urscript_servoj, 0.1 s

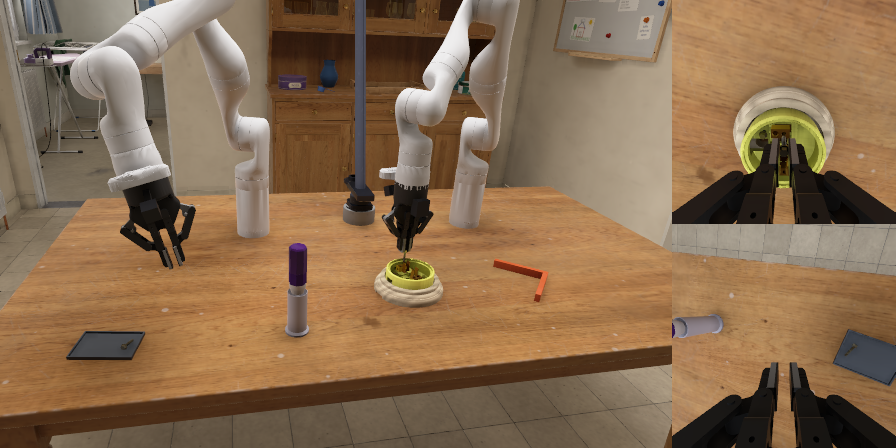R joints -19 35 13 82 -25 67 50, 562 -489 190, 12 25 -96, 17 -96 -23, 11. L joints 33 35 -16 99 13 47 111, 395 8 110, 0 -1 -100, -24 97 -1, 8. Camera 1357 -371 578, -90 20 -39, 20 98 4
servoj([-0.3388, 0.6162, 0.2204, 1.4368, -0.4415, 1.1634, 0.8655]) # right
rq_move(223) # right
servoj([0.5738, 0.6172, -0.2848, 1.7275, 0.2232, 0.8224, 1.9433]) # left
rq_move(231) # left

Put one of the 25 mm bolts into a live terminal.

servoj([-0.2777, 0.6616, 0.3222, 1.4424, -0.3991, 1.0889, 0.6368]) # right
servoj([0.5733, 0.6174, -0.2852, 1.7271, 0.2232, 0.8226, 1.9442]) # left
rq_move(254) # left
